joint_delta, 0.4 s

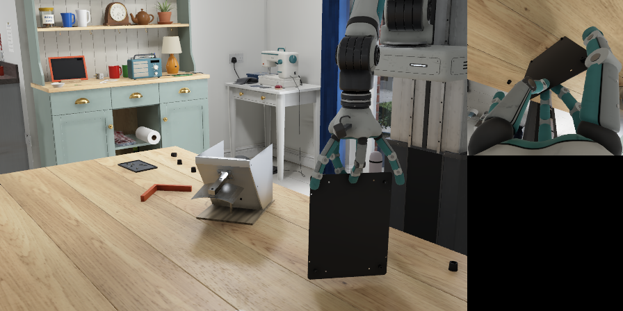R joints -30 51 87 0 41 147, 580 304 238, 0 0 -100, -45 -89 0, 5, tips 0 0 143, 89 -29 145, 10 12 146, -10 13 146, -89 -29 145. Torso joints 871. Base. Camera 1404 1085 571, -54 -80 -24, -83 56 -2

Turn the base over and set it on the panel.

R500499500500501500497t500508494i500500500m497495497r503495497l500500500 B500500500
